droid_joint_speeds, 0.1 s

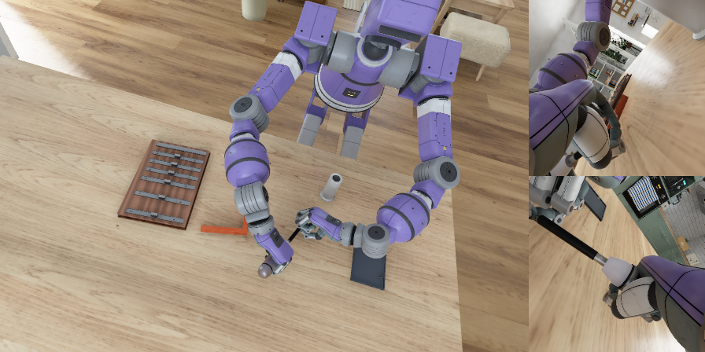R joints 103 24 -57 53 83 -57 -65, 730 -113 31, 35 -4 -93, 27 96 7, 0, tips 35 64 102, 20 38 68, 6 36 68, -10 33 62. L joints 99 19 -72 58 136 -62 -114, 587 -69 25, 19 -61 -77, 49 73 -47, 0, tips 18 -40 106, 20 -52 108, 7 -45 63, -10 -43 56. Torso joints 289. Base. Camera 1077 -156 902, -59 -5 -81, -26 96 13

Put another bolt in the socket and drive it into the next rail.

[0.00, 0.00, 0.00, 0.00, 0.00, 0.00, 0.00, 1.00, 0.000, 0.000, 0.000, 0.000, 0.000, 0.000, 0.000, 0.000, 0.000, 0.000, 0.000, 0.000, 0.17, -0.32, -0.08, -0.60, 0.01, -0.50, 0.13, 0.99, 0.000, 0.000, 0.000, 0.000, 0.000, 0.000, 0.000, 0.000, 0.000, 0.000, 0.000, 0.000, 0.000, 0.000, 0.000, 0.00]
